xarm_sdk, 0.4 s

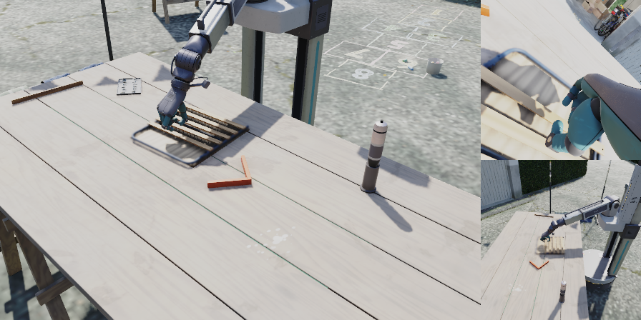R 711 273 43, -10 2 -100, 99 7 -9, 13, tips 17 26 104, 17 70 105, 6 37 87, -9 32 78, -18 32 70. Base. Camera 1571 1370 853, -61 -56 -56, -69 73 1
arm.set_servo_cartesian([711.0, 273.1, 43.1, -174.6, -1.5, 94.1])
arm.set_gripper_position(117)
arm.move_thumb(17.1, 25.5, 103.7)
arm.move_index(17.3, 70.1, 105.1)
arm.move_middle(5.9, 36.5, 86.8)
arm.move_ring(-8.6, 31.7, 78.1)
arm.move_little(-18.0, 32.4, 70.1)
base.move(0.0, 0.0, 0.0)

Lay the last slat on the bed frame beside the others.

arm.set_servo_cartesian([726.2, 202.1, 76.9, -174.9, 0.1, 77.7])
arm.set_gripper_position(131)
arm.move_thumb(16.8, 24.1, 103.5)
arm.move_index(16.9, 71.4, 105.0)
arm.move_middle(5.8, 36.6, 87.0)
arm.move_ring(-9.0, 30.8, 77.1)
arm.move_little(-17.7, 32.8, 70.8)
